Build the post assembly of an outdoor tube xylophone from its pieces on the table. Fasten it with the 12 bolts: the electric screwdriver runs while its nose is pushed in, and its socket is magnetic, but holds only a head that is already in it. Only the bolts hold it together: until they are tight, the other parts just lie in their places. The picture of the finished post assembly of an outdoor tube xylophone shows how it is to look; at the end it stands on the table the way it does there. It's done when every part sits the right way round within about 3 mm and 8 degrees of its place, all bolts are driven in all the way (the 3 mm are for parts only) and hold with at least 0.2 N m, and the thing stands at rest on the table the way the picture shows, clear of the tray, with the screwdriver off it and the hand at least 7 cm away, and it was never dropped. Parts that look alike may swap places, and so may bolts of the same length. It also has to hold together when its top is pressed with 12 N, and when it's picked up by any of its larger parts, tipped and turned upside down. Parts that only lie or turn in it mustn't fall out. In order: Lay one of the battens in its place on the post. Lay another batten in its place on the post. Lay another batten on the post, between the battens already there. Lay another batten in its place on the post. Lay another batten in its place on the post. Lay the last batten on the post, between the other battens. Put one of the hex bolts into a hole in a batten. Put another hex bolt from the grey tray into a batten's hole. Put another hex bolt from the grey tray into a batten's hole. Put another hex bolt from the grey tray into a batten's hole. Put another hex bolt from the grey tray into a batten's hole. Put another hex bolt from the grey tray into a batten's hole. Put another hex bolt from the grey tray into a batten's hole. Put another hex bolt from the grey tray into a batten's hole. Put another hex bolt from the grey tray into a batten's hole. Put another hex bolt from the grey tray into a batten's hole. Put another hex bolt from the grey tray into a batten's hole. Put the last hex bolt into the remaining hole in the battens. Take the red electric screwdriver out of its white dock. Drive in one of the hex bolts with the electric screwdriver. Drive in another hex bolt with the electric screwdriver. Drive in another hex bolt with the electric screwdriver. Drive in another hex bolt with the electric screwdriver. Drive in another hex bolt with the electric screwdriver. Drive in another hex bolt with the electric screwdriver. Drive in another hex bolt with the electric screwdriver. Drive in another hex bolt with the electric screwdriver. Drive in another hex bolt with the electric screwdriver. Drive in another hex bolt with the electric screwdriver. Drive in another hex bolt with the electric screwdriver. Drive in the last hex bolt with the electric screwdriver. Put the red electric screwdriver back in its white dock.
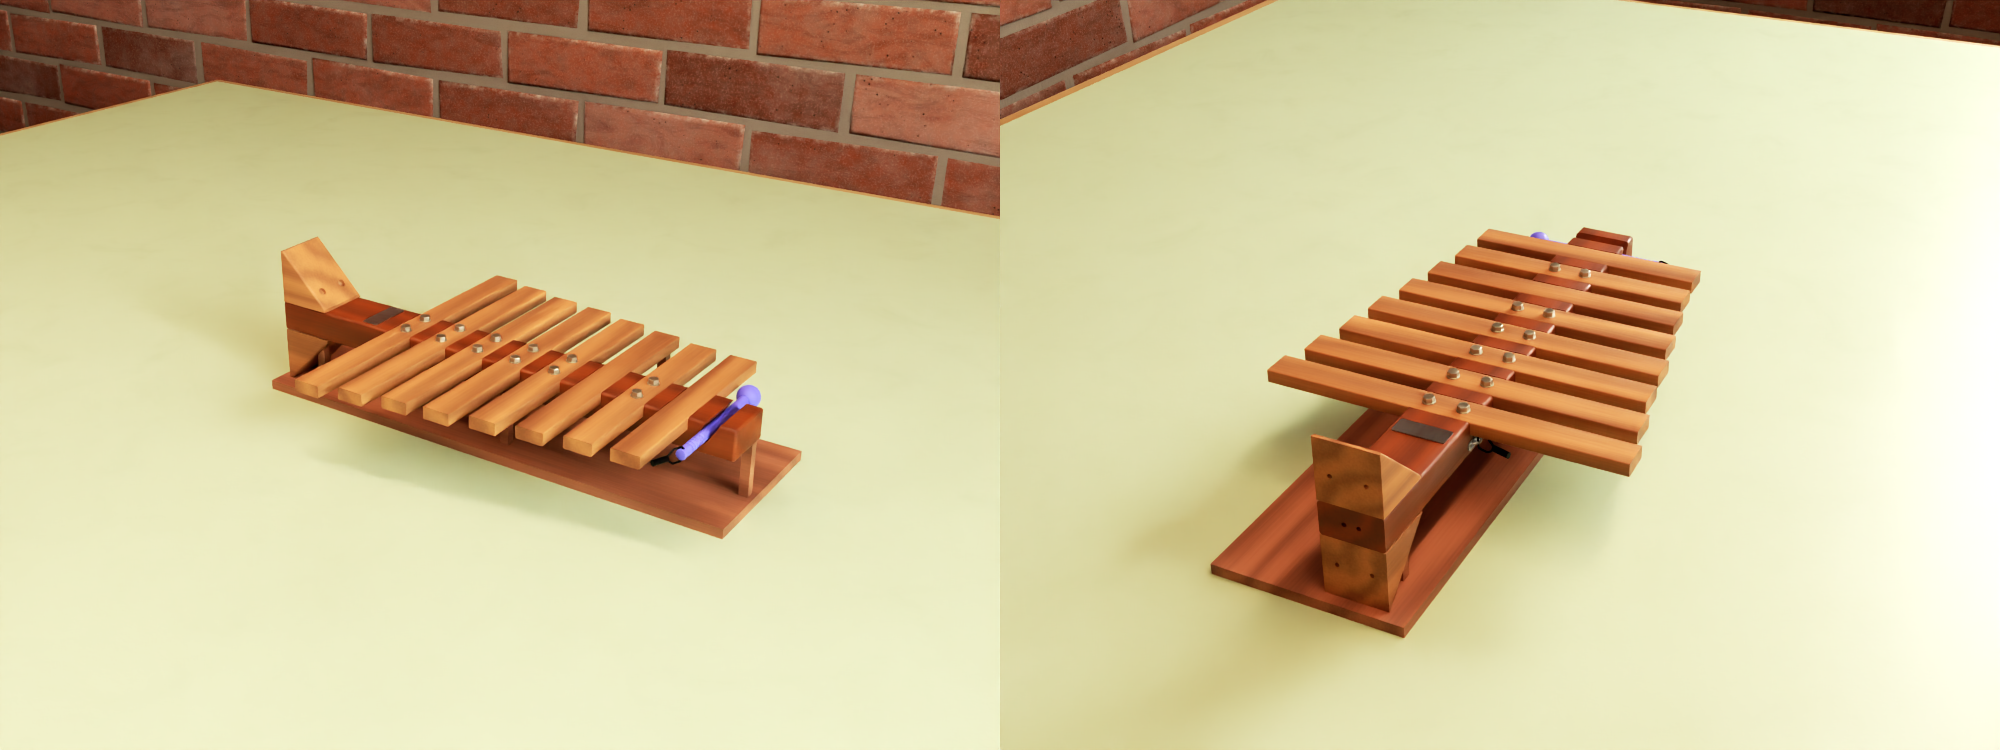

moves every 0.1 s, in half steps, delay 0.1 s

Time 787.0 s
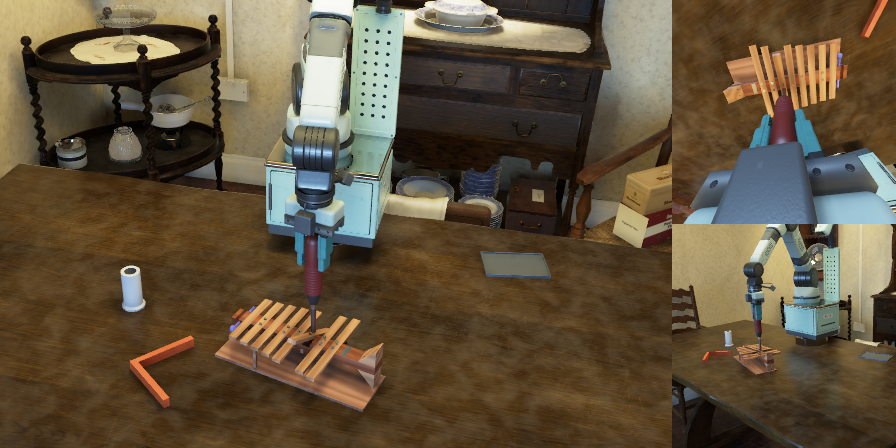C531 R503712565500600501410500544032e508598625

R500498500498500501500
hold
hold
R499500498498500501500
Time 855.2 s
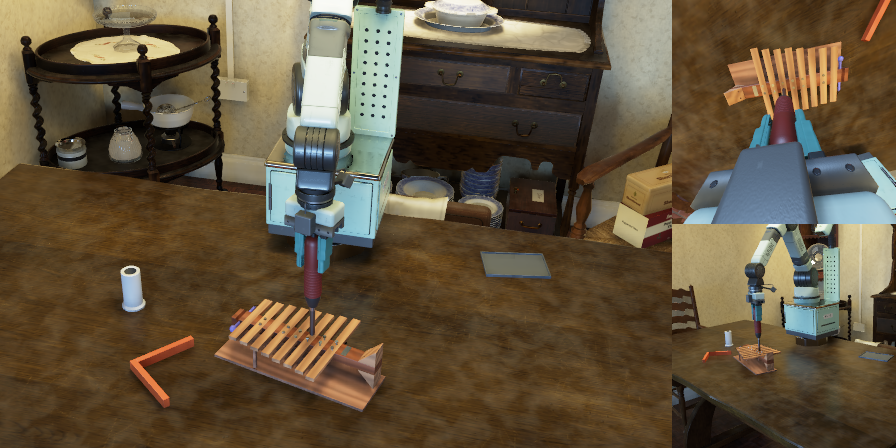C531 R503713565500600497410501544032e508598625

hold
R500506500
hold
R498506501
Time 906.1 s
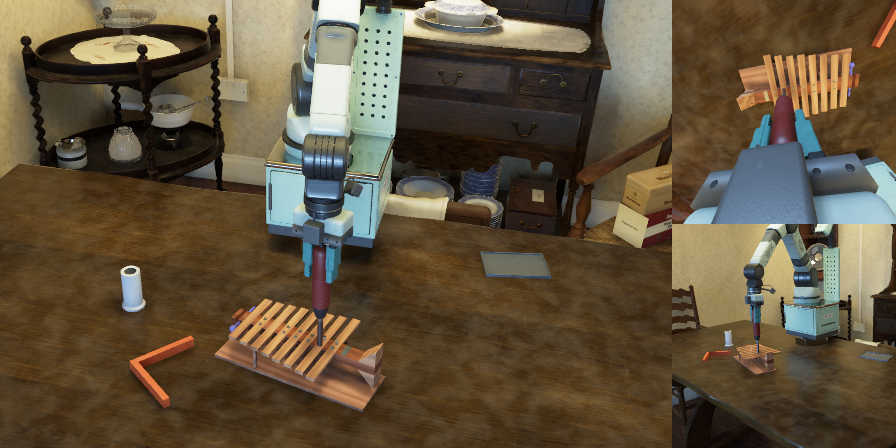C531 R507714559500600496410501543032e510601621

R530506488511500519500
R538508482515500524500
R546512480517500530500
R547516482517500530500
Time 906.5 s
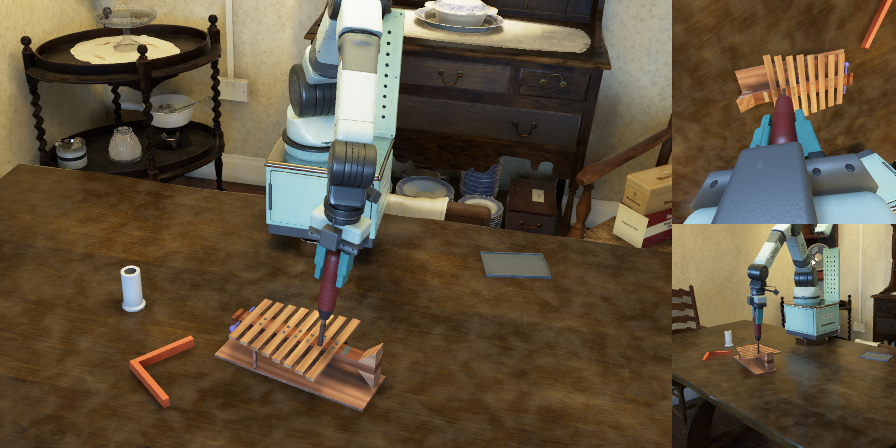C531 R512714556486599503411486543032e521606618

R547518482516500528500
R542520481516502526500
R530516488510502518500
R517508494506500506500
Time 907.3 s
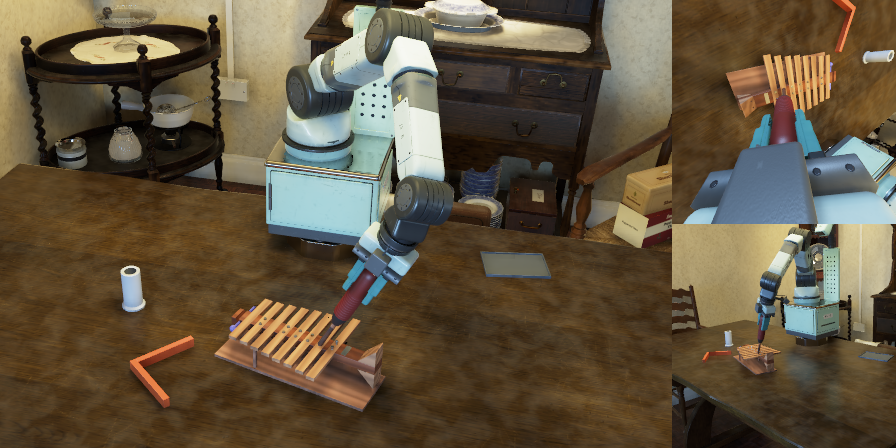C531 R523716551460590516418457539032e537621611

R459474523486500471500e445430538
R447474531482500460500
R440476534479500459500
R449480530481500464500
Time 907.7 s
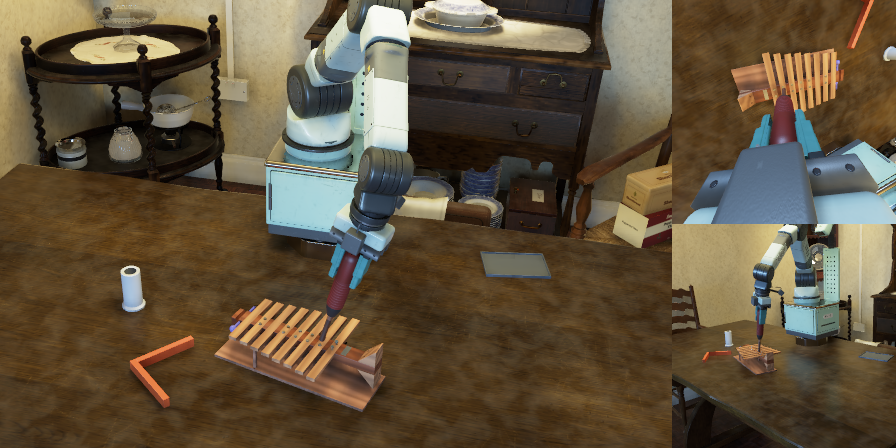C531 R515712555480598507412479542032e525607618

R467488520488500477500
R484498510494500487500
R497502503499500496500
hold
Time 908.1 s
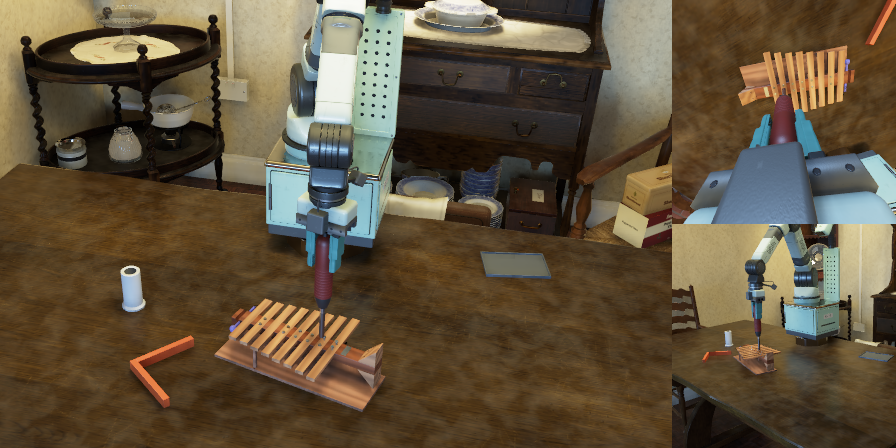C531 R508709560499600497410500543032e512599625

hold
hold
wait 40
R505500507
R508502512
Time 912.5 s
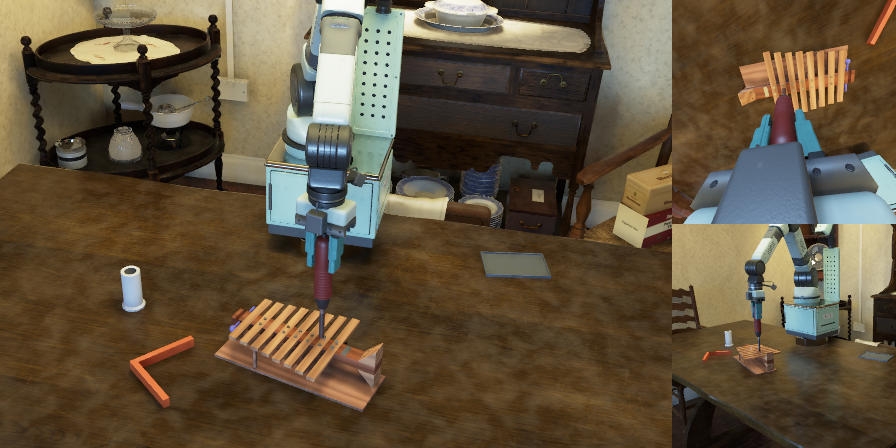C531 R507710560499600497410500543032e512599624

R508504512
R505504507
hold
R501498502
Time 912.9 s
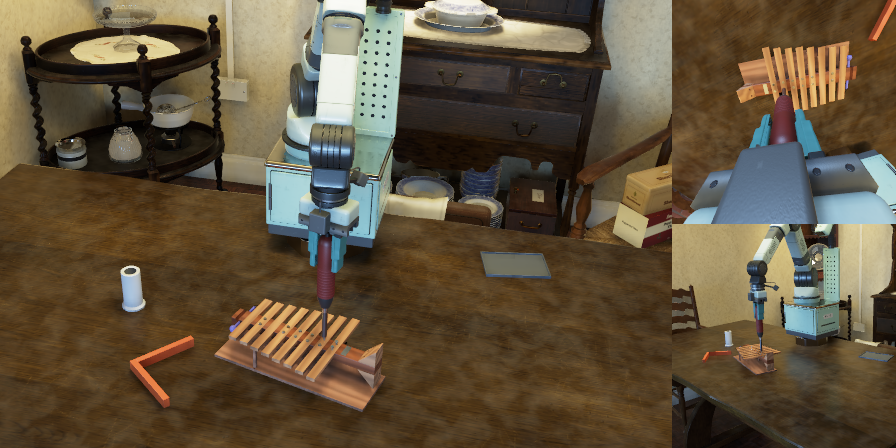C531 R509711562499600497410500544032e513598625

hold
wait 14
R500500500
R501502502
R501504502
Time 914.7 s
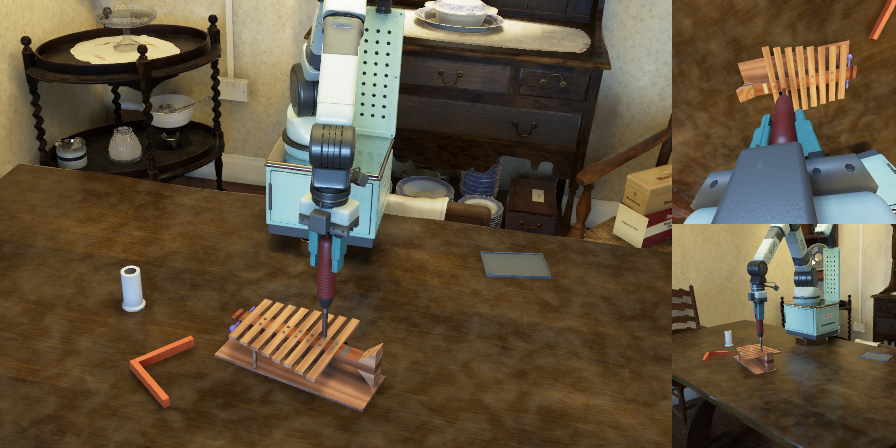C531 R509711562499600497410500543032e513598625

R499504503
R499508503
R499512503
hold
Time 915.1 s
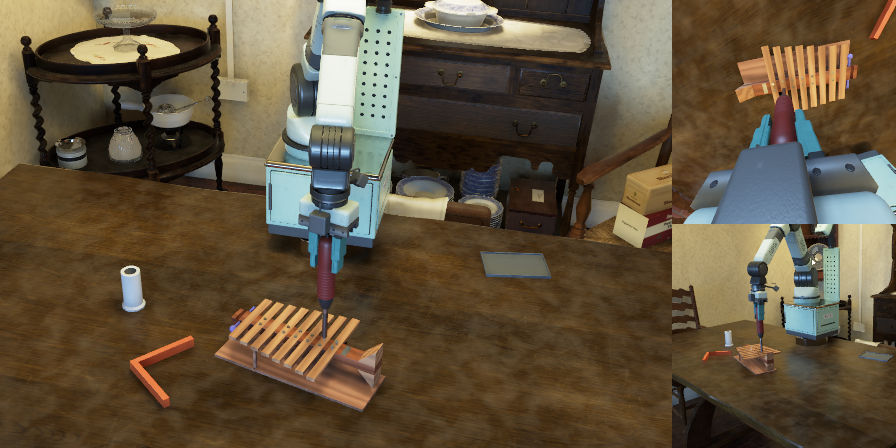C531 R509712563499600497410501543032e513598625

R500508500
hold
R501506502
hold
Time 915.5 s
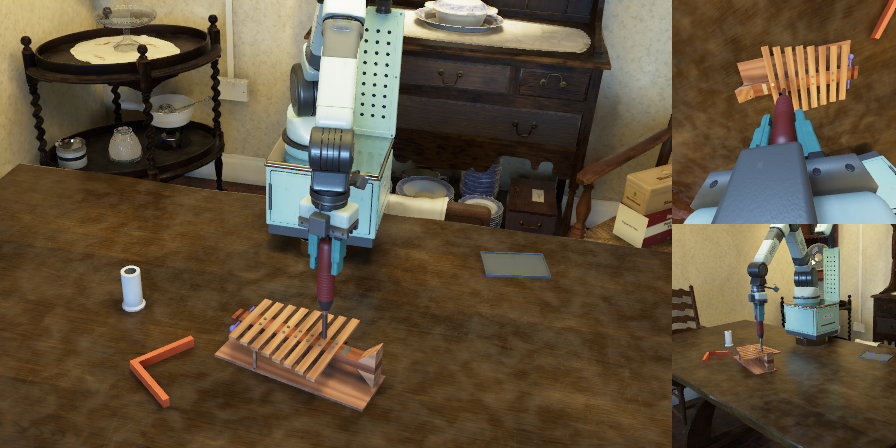C531 R509712563499600497410501543032e513599625

R499508503
R499508503
R499508503
R501508504
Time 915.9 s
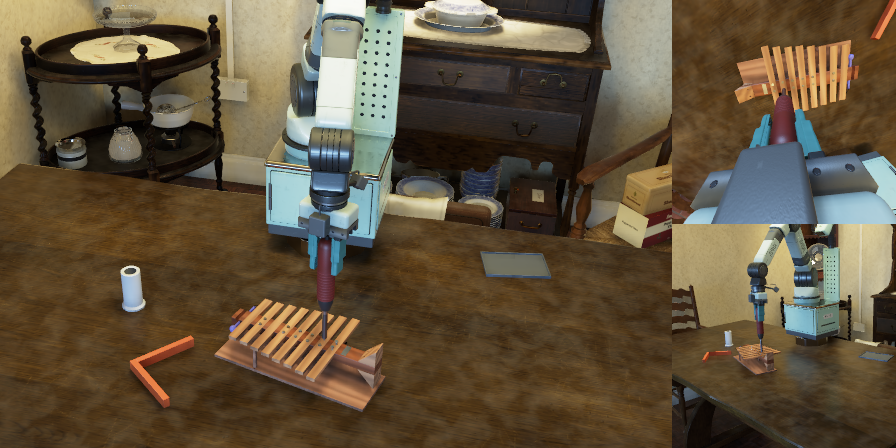C531 R509713563499600497410501543032e513599625

hold
hold
R499508503502500499500
hold
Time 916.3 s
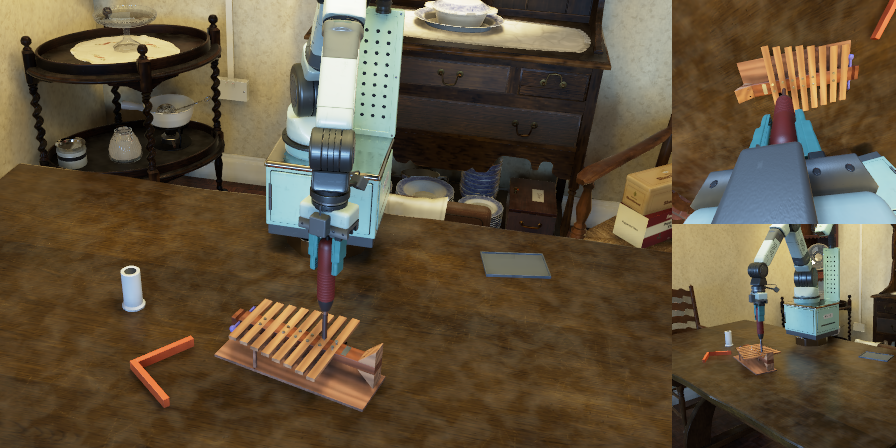C531 R509713563499600496410501543032e513599625

hold
hold
hold
R501508504
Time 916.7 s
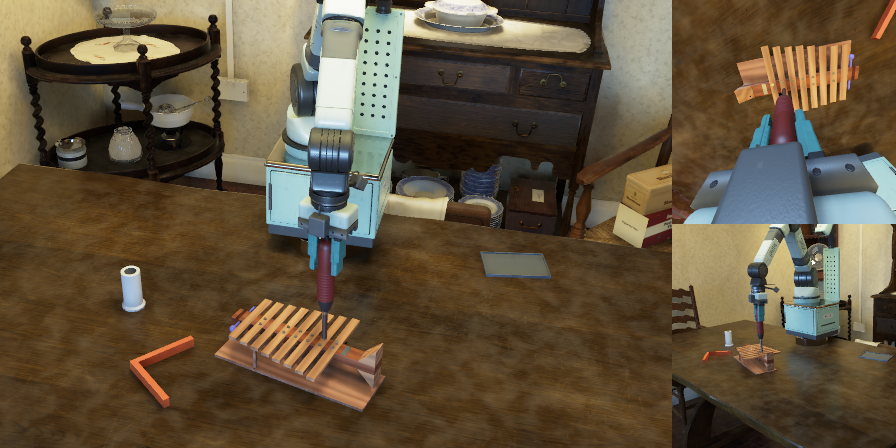C531 R509713563499600496410501543032e512599625

hold
hold
hold
hold
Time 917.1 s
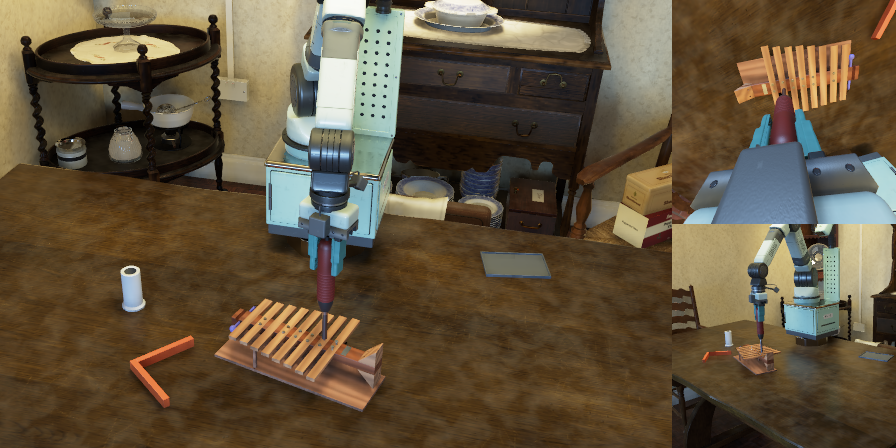C531 R509713563499600496410501543032e513599625

R501508502
hold
hold
R501508502
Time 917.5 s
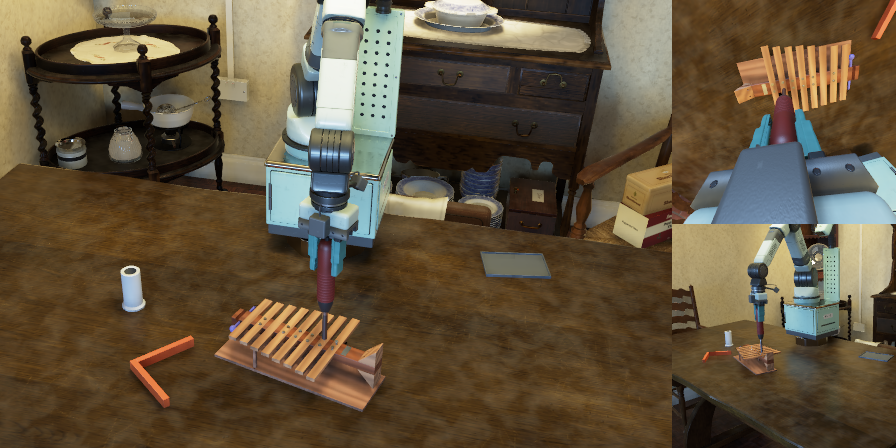C531 R509713563499600496410501543032e513599624

hold
hold
hold
hold
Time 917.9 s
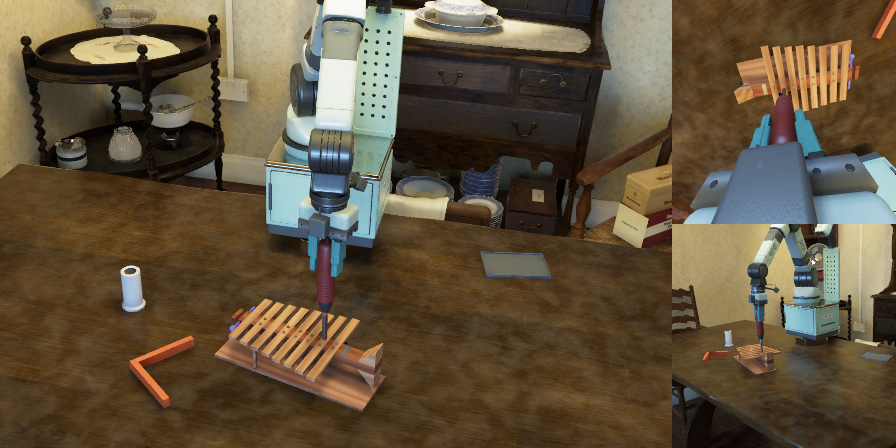C531 R509713563499600497410501543032e513599624

hold
hold
R501508502
hold
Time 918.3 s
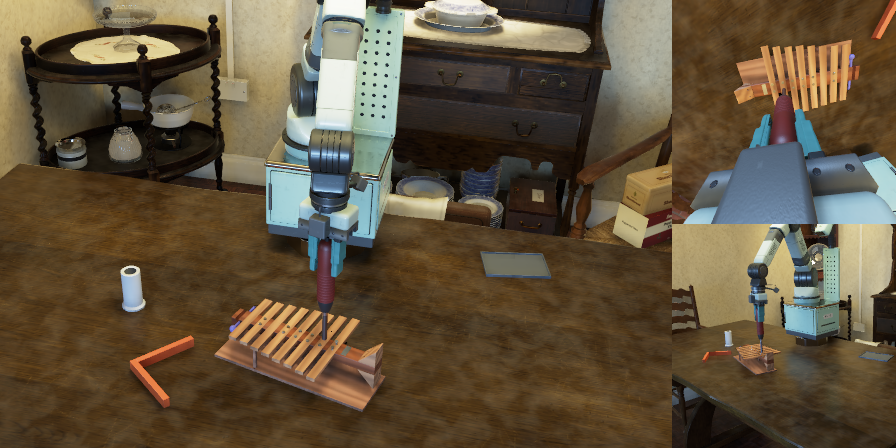C531 R509713563499600497410501543032e513599624

R501508502
hold
hold
hold
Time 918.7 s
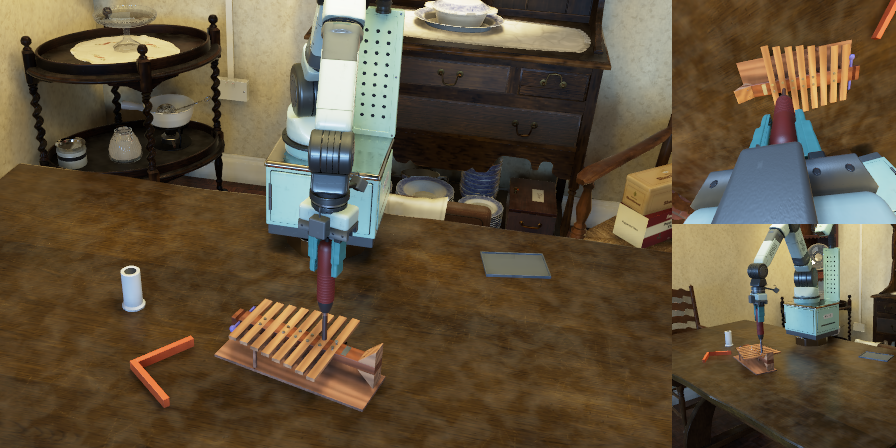C531 R509714563499600497410501543032e513599624

R499508503
hold
R501508502
hold
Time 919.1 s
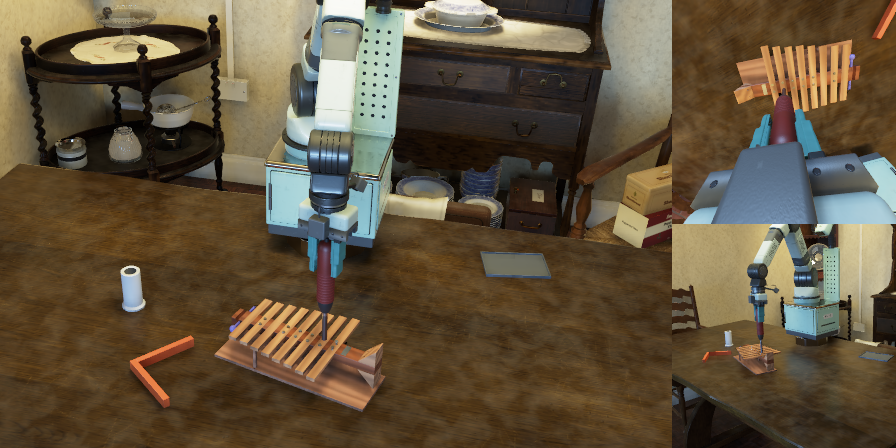C531 R509714563500600497410501543032e512599624

R501508504
hold
hold
hold
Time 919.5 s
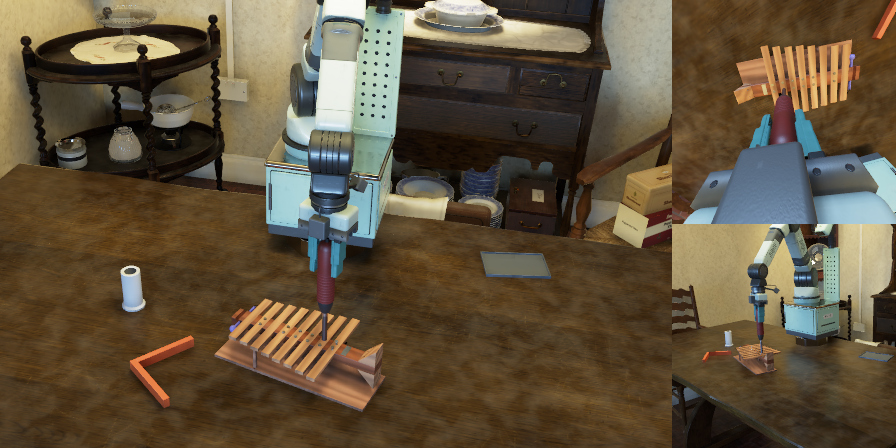C531 R509714563499600496410501543032e513599624

hold
R501508502
hold
hold
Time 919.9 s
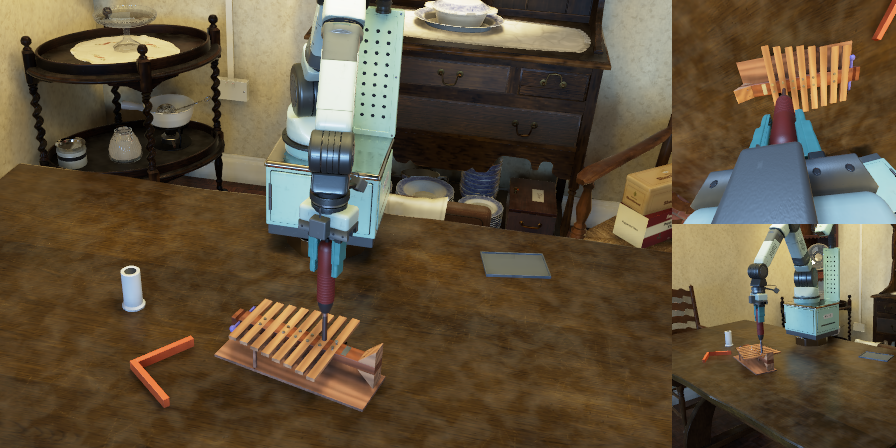C531 R509714563499600496409501542032e513599624

R499508503
hold
hold
hold
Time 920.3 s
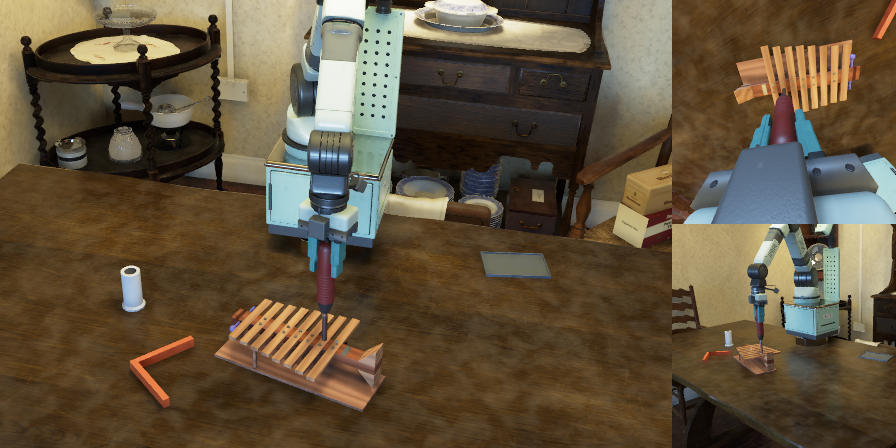C531 R509714563500600497410501543032e512599624

hold
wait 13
R501506504
R510506499505500507500
R520504491509500514500
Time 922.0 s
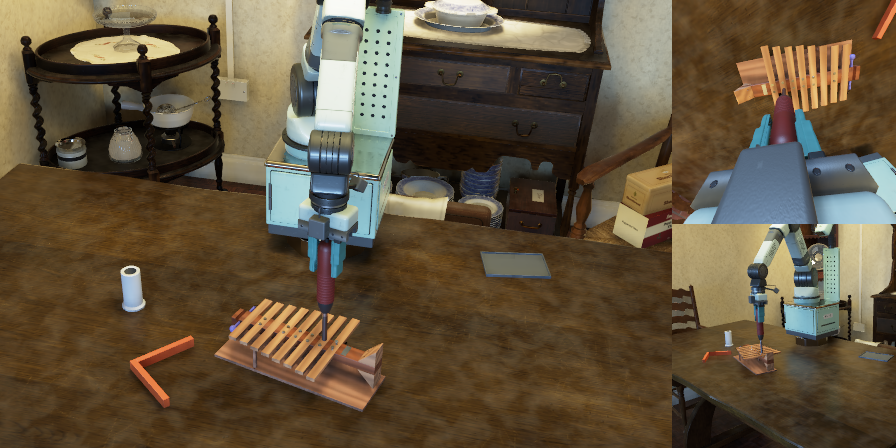C531 R509714563499600497410501544032e512599624

R535508486512500521500
R545510482514500529500
R550516480517500532500
R552520478517500532500
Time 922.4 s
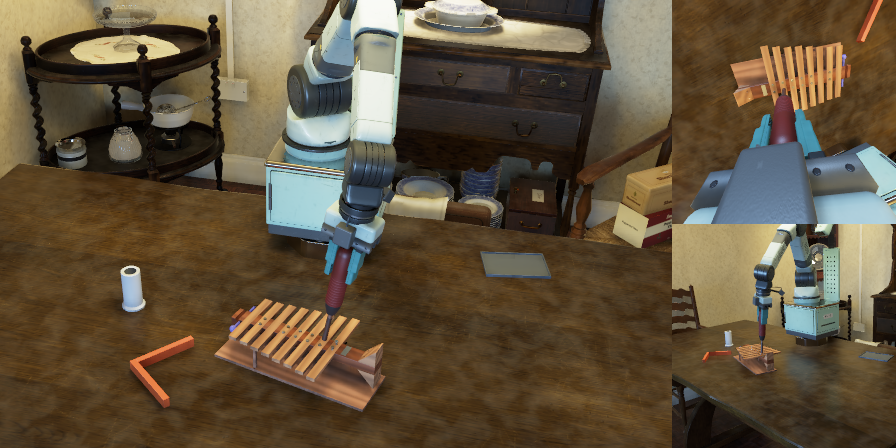C531 R516714559480598506412479542032e524605621

R544522480516500528500
R535518486514502521500
R521510493508502510500
R508502499
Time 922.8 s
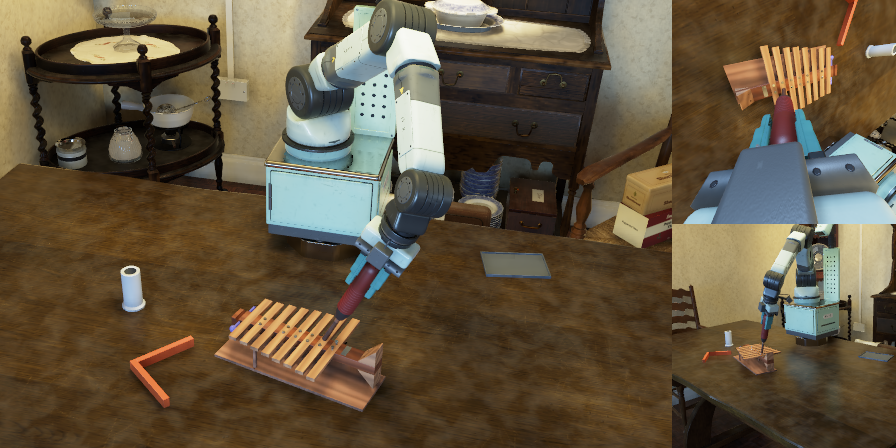C531 R525717555460590516419457540032e539618614

R499490503500500494500
R491478505496500489500
R477470512491500475500
R458470519482502462500
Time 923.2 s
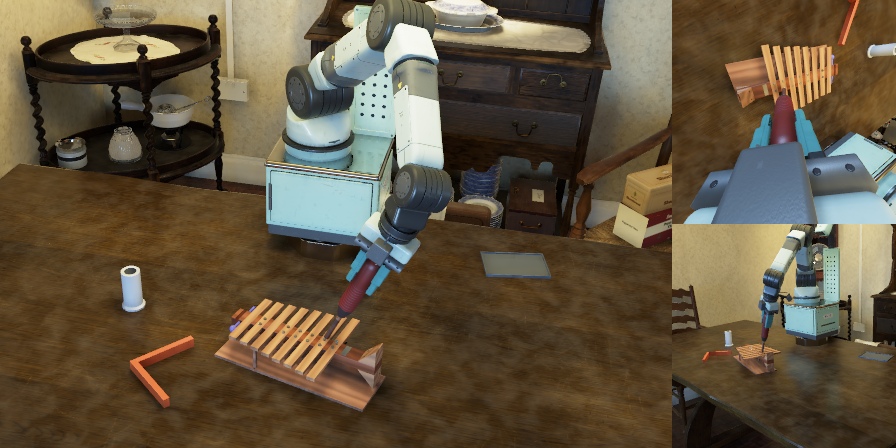C531 R524714556464592514417462540032e538617615

R449472524478502455500
R449476524479500457500
R462486518484500467500
R479496507492500484500
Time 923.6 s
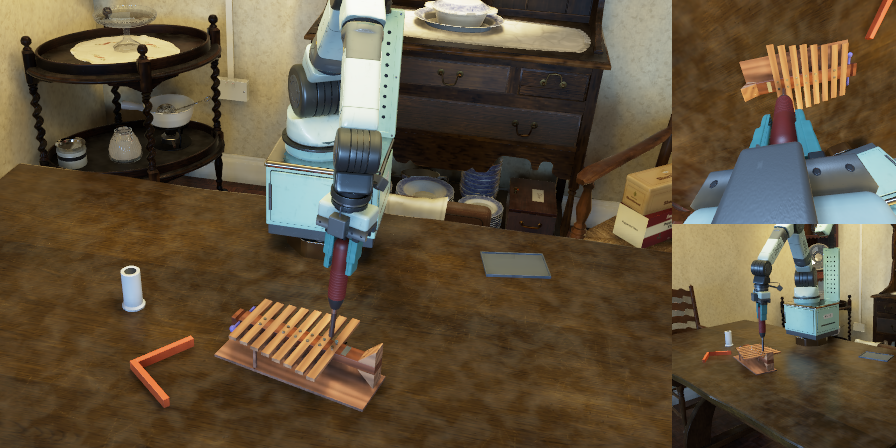C531 R514710560495600499410496544032e519601623

R492502503
hold
R500498500500500500500
hold
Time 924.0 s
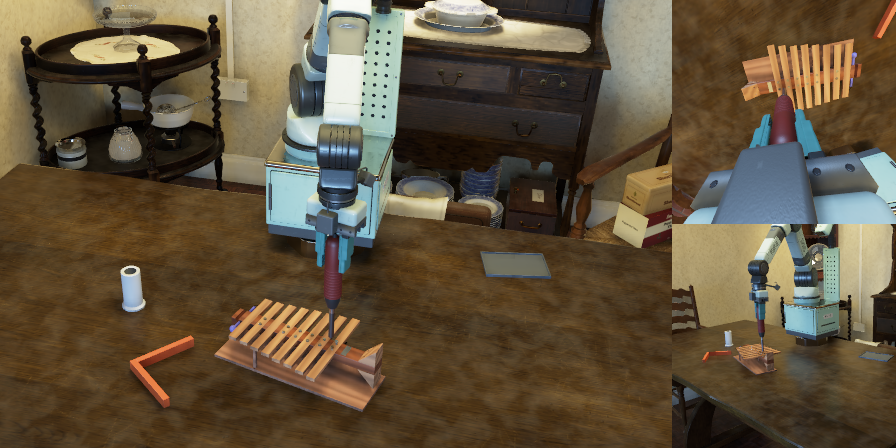C531 R512710561499600498410500544032e514599625

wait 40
R505498496
R513500494
R514502493
R511504494
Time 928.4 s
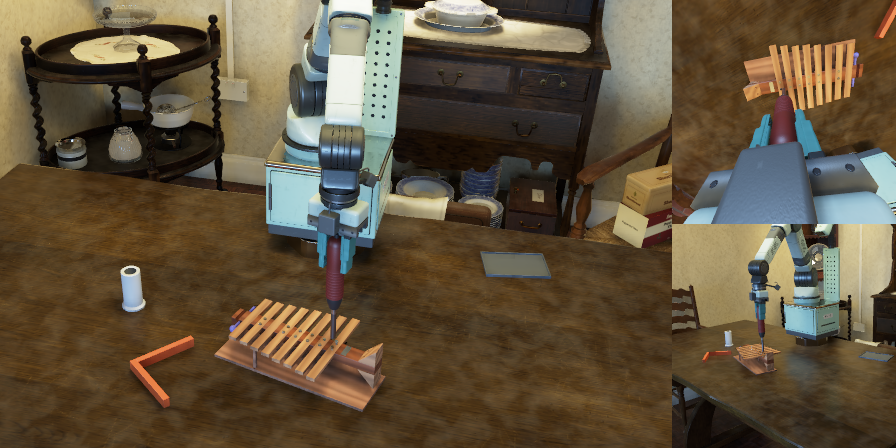C531 R513710560499600498410500544032e515599624

hold
hold
hold
hold
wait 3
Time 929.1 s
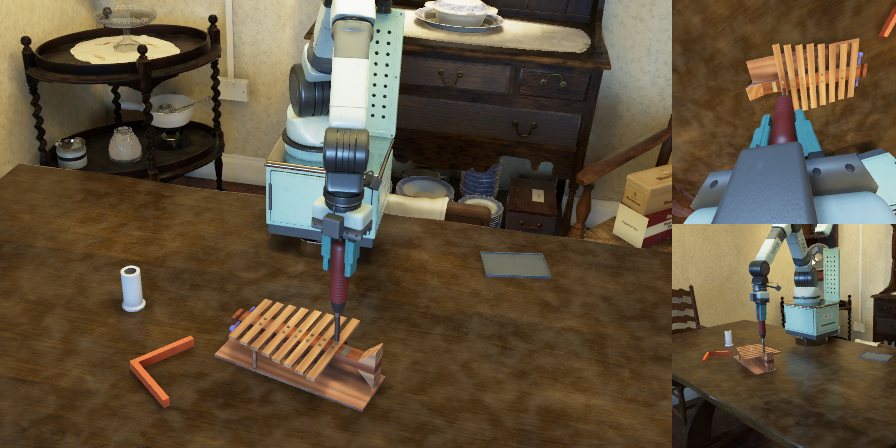C531 R515711559499600498410500544032e516600624

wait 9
R500500500
R500502500
R501506502
R501506502
R499510503
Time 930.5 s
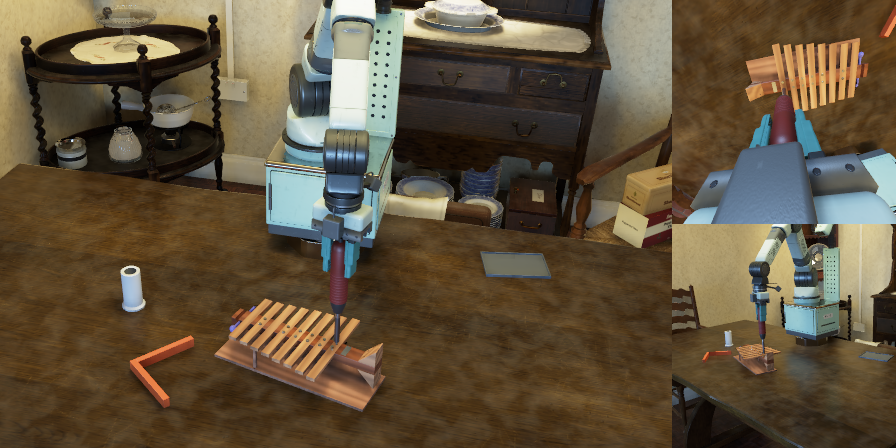C531 R515711559499600497410500544032e516600623

R499510503
hold
R501508502500500500500
hold
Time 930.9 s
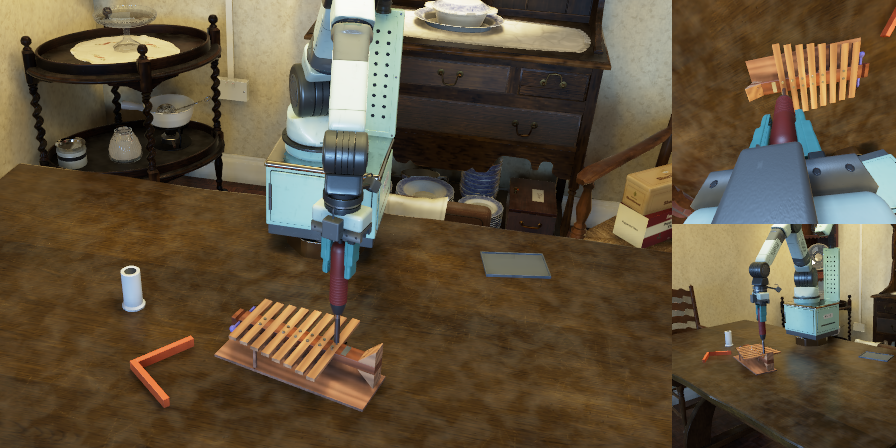C531 R515712560499600497410501544032e516600623

hold
hold
R500502500
R500498500
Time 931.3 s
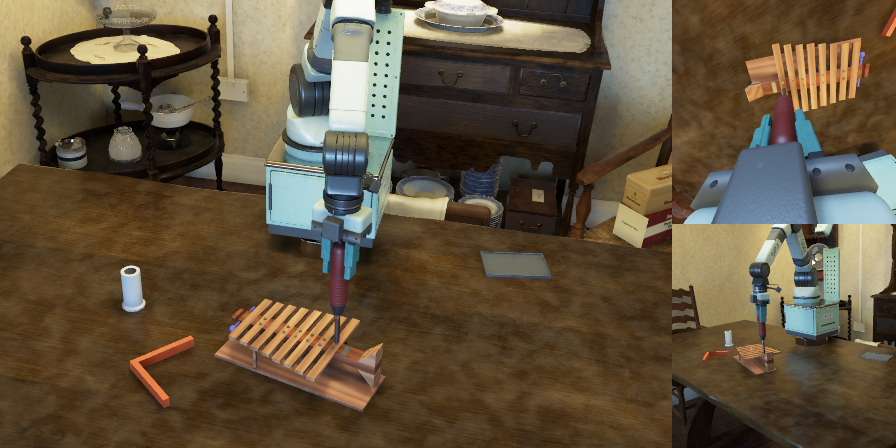C531 R515712560499600497410501544032e516600623

R500498500
hold
R500500500
hold
hold
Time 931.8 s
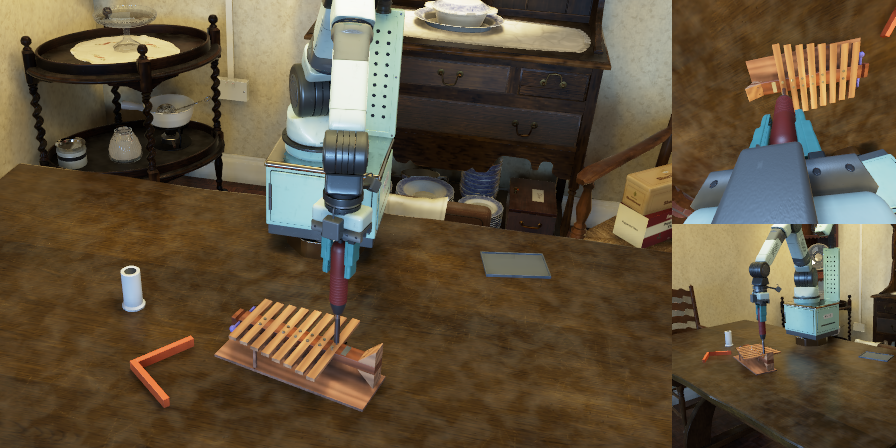C531 R515712560499600497410501544032e516600623

hold
hold
hold
hold
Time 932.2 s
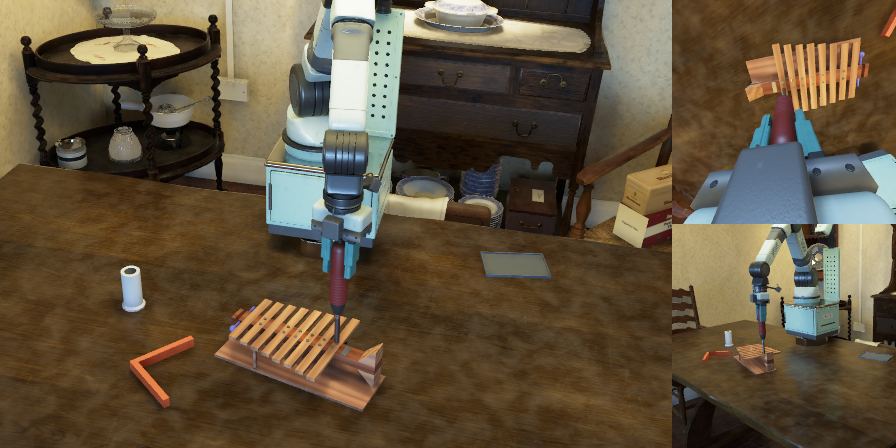C531 R515712560499600497410501544032e516600623

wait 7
R498502501
R498504501
R499506503
hold
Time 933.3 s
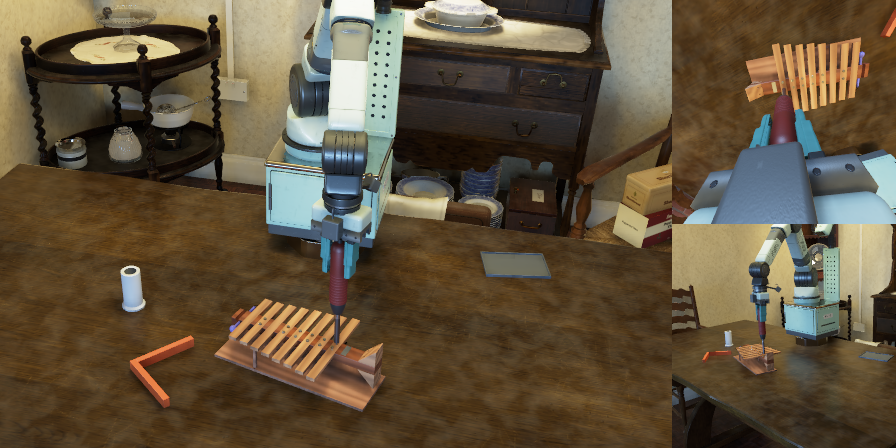C531 R514712560500600497410501544032e515600623

R501506502
hold
R499506503
R499506503
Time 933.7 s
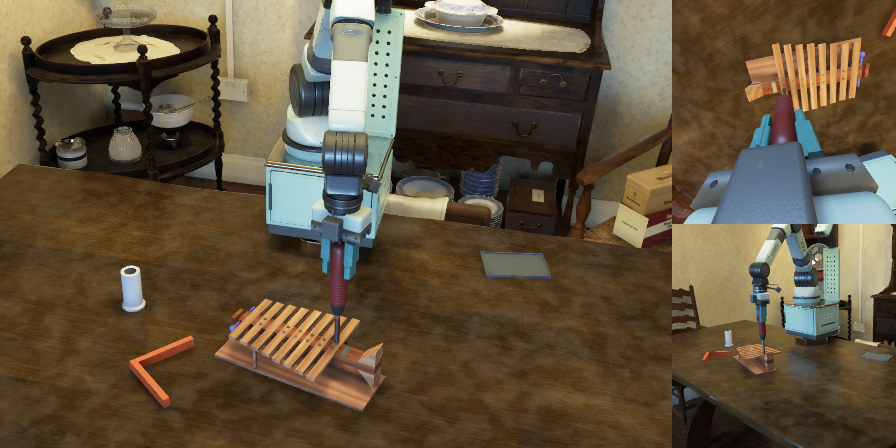C531 R515712560500600497410501544032e515600623

hold
R501506502
hold
hold
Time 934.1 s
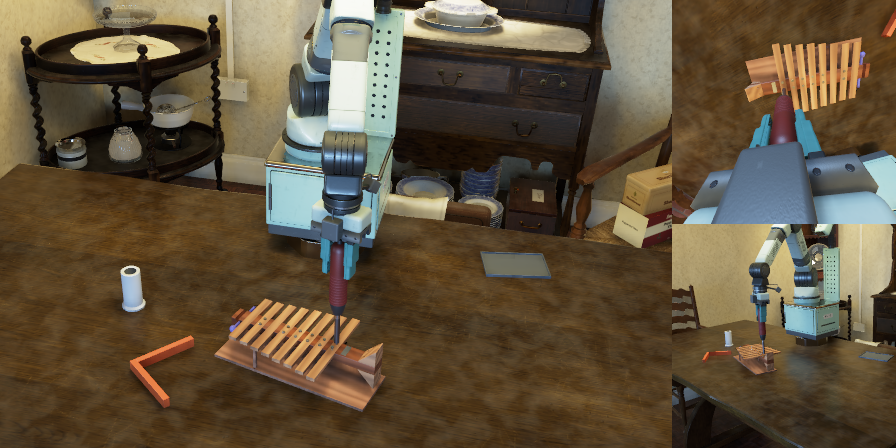C531 R514713560500600497410501544032e515600623

hold
R499508503
hold
hold
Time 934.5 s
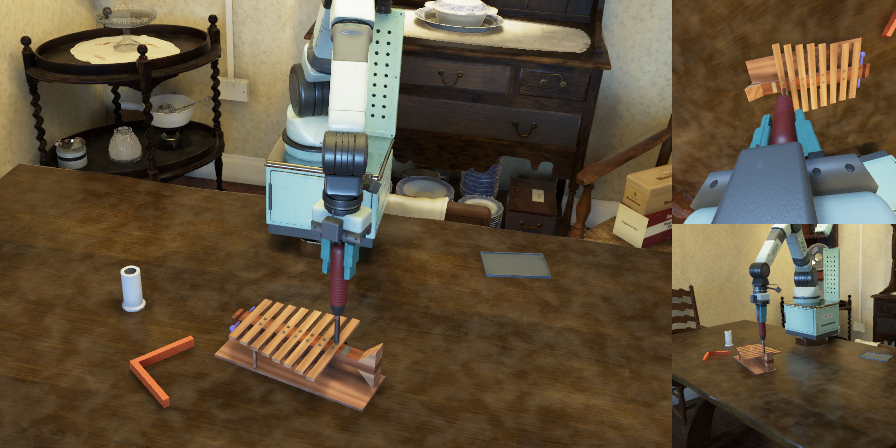C531 R514713560500600497410501544032e515600623

hold
hold
hold
R499506503
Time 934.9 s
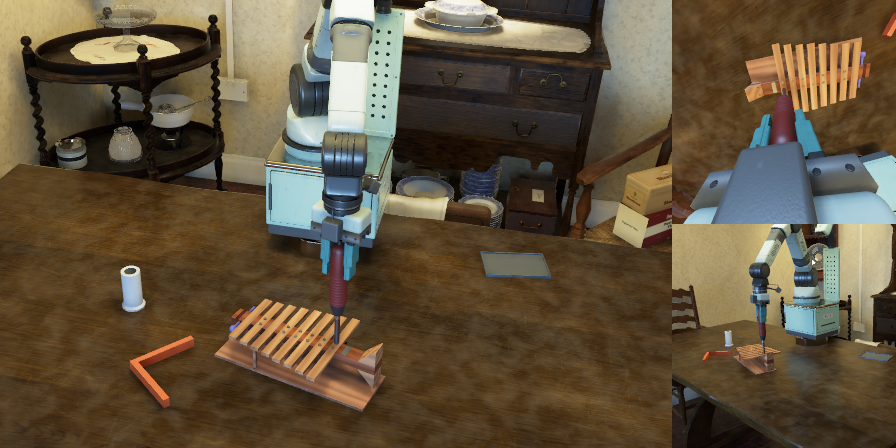C531 R514713560500600497410501544032e515600623

hold
hold
hold
R501508502
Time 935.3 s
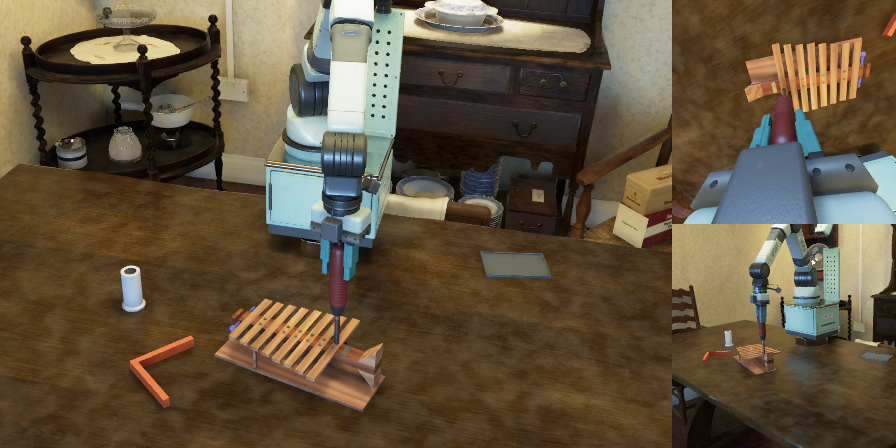C531 R514713560500600497410501544032e515600623

hold
hold
hold
hold
